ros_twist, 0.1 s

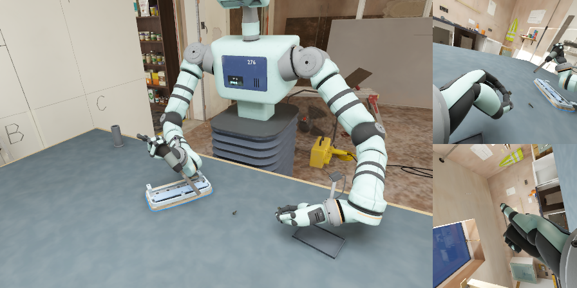R 565 -30 266, 21 32 92, 92 -38 -8, 0, tips 61 77 65, 18 31 72, 4 22 61. L 493 295 75, -24 -88 -41, -96 28 -5, 0, tips 16 -34 89, 16 -45 91, 6 -38 53. Base. Camera 1032 457 549, -75 -49 -44, -52 85 -4

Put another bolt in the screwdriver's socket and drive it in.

right_twist: {linear: {x: 0.000, y: 0.000, z: 0.000}, angular: {x: 0.00, y: 0.00, z: 0.00}}
right_gripper: {position: 0.000}
right_thumb: {thumb_x: 0.000, thumb_y: 0.000, thumb_z: 0.000}
right_index: {index_x: 0.000, index_y: 0.000, index_z: 0.000}
right_middle: {middle_x: 0.000, middle_y: 0.000, middle_z: 0.000}
left_twist: {linear: {x: 0.023, y: -0.071, z: -0.001}, angular: {x: -0.41, y: 0.42, z: 0.27}}
left_gripper: {position: 0.000}
left_thumb: {thumb_x: 0.000, thumb_y: 0.000, thumb_z: 0.000}
left_index: {index_x: 0.000, index_y: 0.000, index_z: 0.000}
left_middle: {middle_x: 0.000, middle_y: 0.000, middle_z: 0.000}
cmd_vel: {linear: {x: 0.000, y: 0.000}, angular: {z: 0.00}}
